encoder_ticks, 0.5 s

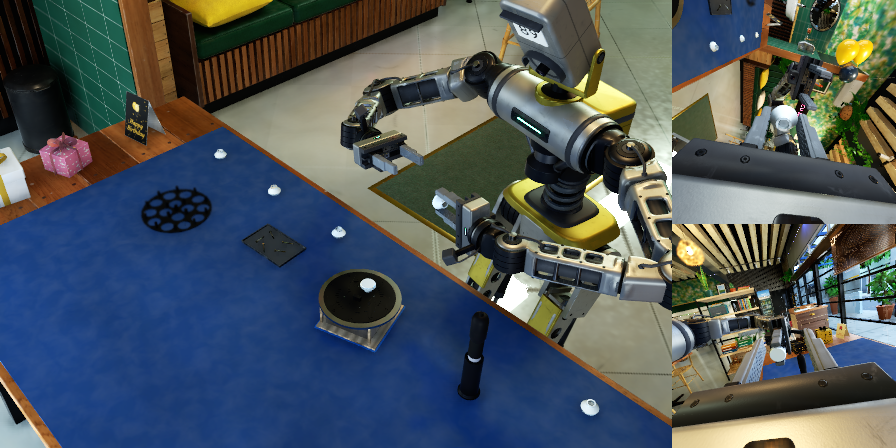R joints 46 51 -47 112 -22 42 -81, 403 -44 402, -1 98 19, 100 0 0, 54. L joints 77 65 -86 119 -12 35 3, 374 52 352, 0 -100 -10, 3 -10 99, 36. Torso joints 433. Base. Camera 1149 983 1280, -38 -67 -64, -87 50 -1
2570,2630,1513,3322,1797,2520,1129,54,2928,2784,1067,3405,1913,2450,2078,36,433,0,0,2048

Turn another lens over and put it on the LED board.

2569,2630,1513,3322,1797,2521,1128,54,2749,2638,1234,3331,2088,2430,1864,33,434,0,0,2048
